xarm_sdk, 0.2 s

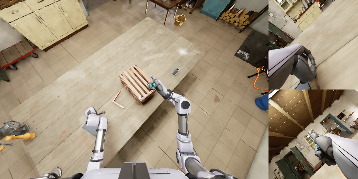R 417 -58 391, -14 99 4, 94 12 33, 0, tips 68 94 80, 21 32 66, 5 29 60, -10 27 56, -27 38 70. L 313 344 52, -4 5 -100, -72 -70 -1, 0, tips 16 -40 108, 21 -51 109, 5 -44 68, -12 -41 60, -27 -38 55. Base. Head 0 69. Camera 216 0 869, 36 0 -93, 0 -100 0
right.set_servo_cartesian([417.4, -57.6, 391.3, 83.0, -70.8, -165.3])
right.set_gripper_position(0)
right.move_thumb(67.8, 94.1, 79.8)
right.move_index(20.7, 32.2, 66.1)
right.move_middle(5.0, 29.3, 59.9)
right.move_ring(-10.4, 27.3, 56.1)
right.move_little(-26.9, 38.1, 69.7)
left.set_servo_cartesian([313.2, 344.3, 52.1, -179.7, 3.5, -45.9])
left.set_gripper_position(0)
left.move_thumb(15.5, -39.7, 107.8)
left.move_index(21.2, -51.1, 109.1)
left.move_middle(5.0, -43.6, 67.9)
left.move_ring(-11.5, -40.9, 60.2)
left.move_little(-27.3, -38.4, 54.9)
base.move(0.0, 0.0, 0.0)
head.move(0.0, 68.8)

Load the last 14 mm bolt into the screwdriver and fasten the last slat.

right.set_servo_cartesian([417.1, -57.1, 391.4, 84.0, -70.7, -166.3])
right.set_gripper_position(4)
right.move_thumb(64.2, 95.1, 79.6)
right.move_index(20.6, 34.0, 64.0)
right.move_middle(5.0, 32.8, 58.3)
right.move_ring(-10.4, 29.5, 52.2)
right.move_little(-27.0, 38.6, 66.5)
left.set_servo_cartesian([268.7, 370.2, 45.6, -179.8, 4.1, -33.7])
left.move_thumb(16.3, -41.7, 107.0)
left.move_index(21.3, -48.4, 108.1)
left.move_middle(5.0, -43.6, 67.8)
left.move_ring(-11.5, -41.0, 60.1)
left.move_little(-27.3, -38.5, 54.9)
